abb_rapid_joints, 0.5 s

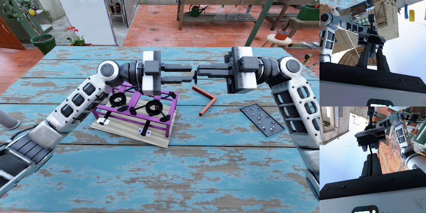R joints 22 36 -9 107 126 -72 -89, 403 -111 264, -2 100 3, -87 0 -50, 2. L joints 38 23 -42 104 109 -46 -84, 416 -76 245, 0 -100 1, 87 0 50, 20. Torso joints 351. Base. Head 0 50. Camera 117 0 460, 64 0 -77, 0 -100 0
T_ROB_R: MoveAbsJ [22.5,36.0,-9.3,107.3,125.7,-72.5,-89.2], vmax, fine, tool0;
T_ROB_R: g_MoveTo 2.1;
T_ROB_L: MoveAbsJ [38.4,23.4,-42.4,104.4,109.1,-46.0,-84.0], vmax, fine, tool0;
T_ROB_L: g_MoveTo 20.2;
Set_torso [351.1];
Set_base [0.0,0.0,0.0];
Set_head [-0.1,49.9];

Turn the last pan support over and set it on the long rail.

T_ROB_R: g_MoveTo 0.1;
T_ROB_L: MoveAbsJ [38.7,21.0,-43.8,103.2,107.4,-44.7,-83.9], vmax, fine, tool0;
T_ROB_L: g_MoveTo 0.2;
Set_base [-0.1,0.0,0.0];
